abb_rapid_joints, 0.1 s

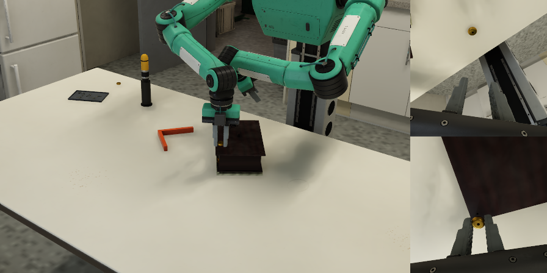R joints 71 8 -91 73 -107 81 -144, 616 44 116, 0 0 -100, -50 87 0, 19. L joints 62 8 -95 103 100 -94 47, 274 -43 141, -61 17 -77, -64 -68 36, 33. Torso joints 716. Base. Camera 1791 862 860, -71 -53 -45, -60 80 1
T_ROB_R: MoveAbsJ [71.5,7.7,-91.1,72.8,-106.8,81.0,-143.5], vmax, fine, tool0;
T_ROB_R: g_MoveTo 18.7;
T_ROB_L: MoveAbsJ [62.3,8.5,-95.4,103.0,100.3,-94.2,47.1], vmax, fine, tool0;
T_ROB_L: g_MoveTo 33.0;
Set_torso [715.7];
Set_base [0.0,0.0,0.0];

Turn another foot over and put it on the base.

T_ROB_R: g_MoveTo 0.0;
T_ROB_L: MoveAbsJ [61.1,0.4,-102.4,94.7,98.8,-98.4,56.1], vmax, fine, tool0;
